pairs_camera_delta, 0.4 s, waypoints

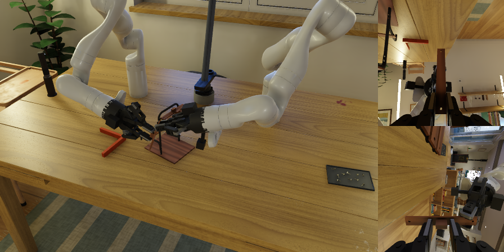R -136 17 1050, 85 49 -20, 30 -76 -58, 27. L -77 -2 1012, -91 12 40, -29 51 -81, 16. Camera 814, -1 -82 -57

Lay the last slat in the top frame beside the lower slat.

R: position x=+2 y=+0 z=-1 rotation rx=-0.1 ry=+0.1 rz=+0.1 grip=-27 | L: position x=+0 y=+0 z=+0 grip=-16
